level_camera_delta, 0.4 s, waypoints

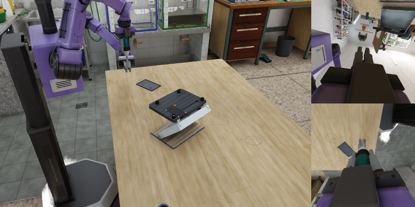R -168 478 1291, -2 100 3, -91 0 -42, 35. L -167 607 1299, 18 10 -98, 98 0 18, 10. Base. Camera 827, -1 55 84, 100 1 0

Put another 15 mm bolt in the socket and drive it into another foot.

R500478500500500500465 L499500500500500500501 B500500500
